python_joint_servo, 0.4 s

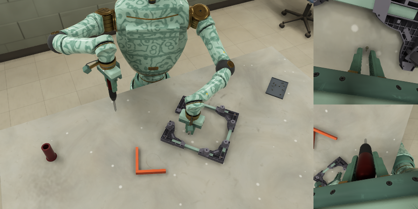R joints 114 39 -78 96 152 -137 -17, 521 -199 282, 0 0 -100, -80 -60 0, 32. L joints 75 24 -66 77 100 -115 -125, 585 153 15, 0 0 -100, -49 -87 0, 16. Torso joints 229. Base. Camera 1340 -66 1086, -66 5 -75, 7 100 0
right.servo_j([1.982, 0.687, -1.367, 1.669, 2.659, -2.389, -0.290])
right.gripper.move(0.032)
left.servo_j([1.302, 0.415, -1.157, 1.335, 1.753, -2.013, -2.179])
left.gripper.move(0.016)
torso.move(0.229)
base.move(0.000, 0.000, 0.000)

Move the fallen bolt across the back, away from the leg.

right.servo_j([1.985, 0.687, -1.368, 1.668, 2.662, -2.390, -0.289])
right.gripper.move(0.000)
left.servo_j([1.305, 0.416, -1.157, 1.338, 1.758, -2.017, -2.175])
left.gripper.move(0.010)
